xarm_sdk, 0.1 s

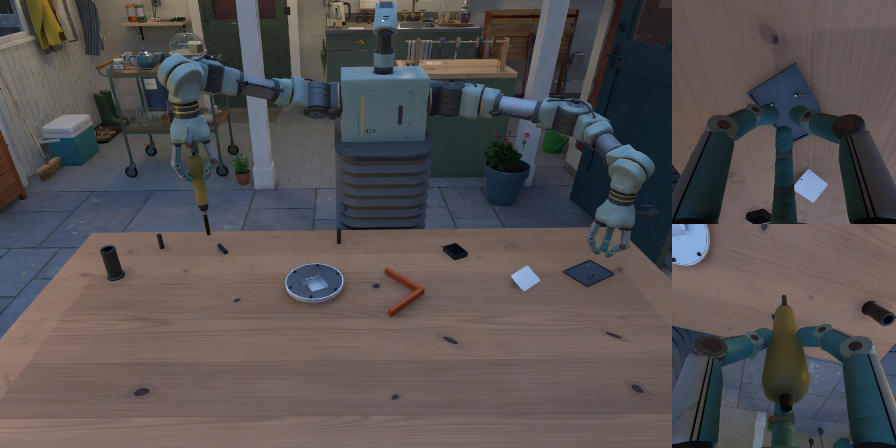R 485 -500 1072, 0 0 -100, -26 -97 0, 25, tips 0 -20 146, 19 11 145, -17 10 146. L 494 573 835, 0 0 -100, 90 44 0, 13, tips 0 15 147, 13 -7 146, -13 -7 146. Base. Camera 1535 -150 1545, -86 -1 -51, 0 100 -1
right.set_servo_cartesian([485.0, -499.6, 1071.6, 179.9, 0.1, -14.8])
right.set_gripper_position(150)
right.move_thumb(0.0, -19.8, 145.5)
right.move_index(18.9, 11.1, 145.2)
right.move_middle(-17.3, 9.9, 145.5)
left.set_servo_cartesian([493.7, 573.3, 834.9, -180.0, 0.0, 116.1])
left.set_gripper_position(79)
left.move_thumb(0.0, 14.8, 146.7)
left.move_index(12.7, -7.1, 146.4)
left.move_middle(-12.6, -7.0, 146.4)
base.move(0.0, 0.0, 0.0)

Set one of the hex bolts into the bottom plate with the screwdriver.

right.set_servo_cartesian([484.9, -499.4, 1072.8, 179.8, 0.1, -14.8])
right.set_gripper_position(61)
right.move_thumb(1.0, 9.1, 127.6)
right.move_index(-14.1, -10.9, 118.2)
right.move_middle(14.6, -9.2, 121.5)
left.set_servo_cartesian([496.8, 569.1, 831.0, -179.9, 0.0, 114.6])
left.set_gripper_position(81)
left.move_thumb(0.0, 14.7, 146.7)
left.move_index(12.9, -7.3, 146.6)
left.move_middle(-12.8, -7.3, 146.5)
